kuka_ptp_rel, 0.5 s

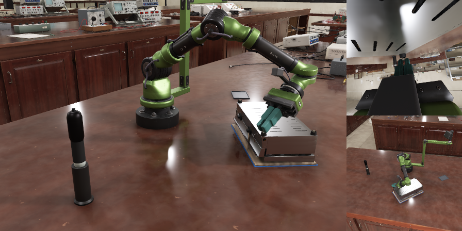R joints 9 52 32 77 -111 126 -84, 464 -75 124, -21 -79 -58, 97 -25 0, 6. Camera 789 -906 479, -58 74 -35, 79 62 0

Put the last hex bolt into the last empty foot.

PTP_REL {A1 -0.52, A2 0.43, A3 -0.60, A4 -0.74, A5 -0.16, A6 0.17, A7 -0.36}
GRIP(0.1)
